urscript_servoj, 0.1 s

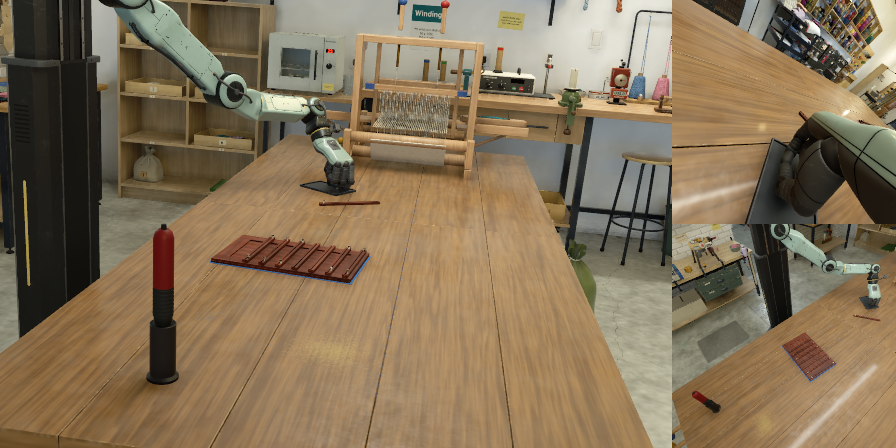R joints -61 45 39 -38 -87 97, 515 512 -1, 2 -1 -100, 84 -54 2, 0, tips 23 48 127, 25 64 129, 8 53 77, -14 51 68. Torso joints 610. Base. Camera 1140 -1741 566, -26 93 -28, 96 29 7
servoj([-1.0581, 0.7774, 0.6813, -0.6652, -1.5151, 1.6888])
rq_move(255)
set_thumb([0.023, 0.048, 0.127])
set_index([0.025, 0.064, 0.129])
set_middle([0.008, 0.053, 0.077])
set_ring([-0.014, 0.051, 0.068])
set_torso([0.610])
set_base([0.000, 0.000, 0.0000])

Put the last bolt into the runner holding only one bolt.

servoj([-1.0580, 0.7760, 0.6845, -0.6648, -1.5171, 1.6870])
set_thumb([0.023, 0.052, 0.126])
set_index([0.026, 0.061, 0.128])
set_middle([0.008, 0.054, 0.076])
